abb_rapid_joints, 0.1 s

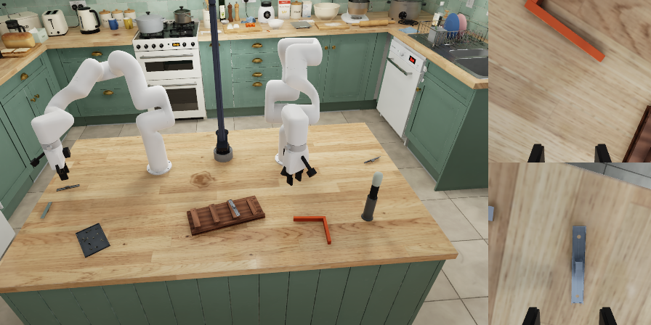R joints 23 -33 -93 134 -44 53 34, 184 -734 100, 0 0 -100, -96 -27 0, 44. L joints 9 -19 -3 147 -1 52 38, 407 291 165, 1 0 -100, 50 -87 0, 37. Camera 1444 44 1028, -80 4 -60, 7 100 -3
T_ROB_R: MoveAbsJ [22.9,-33.3,-93.5,134.5,-43.8,52.6,33.6], vmax, fine, tool0;
T_ROB_R: g_MoveTo 43.9;
T_ROB_L: MoveAbsJ [9.3,-19.1,-2.8,147.1,-1.4,51.7,37.7], vmax, fine, tool0;
T_ROB_L: g_MoveTo 37.4;

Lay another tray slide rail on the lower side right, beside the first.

T_ROB_R: MoveAbsJ [26.6,-33.9,-99.0,133.9,-45.7,50.4,34.1], vmax, fine, tool0;
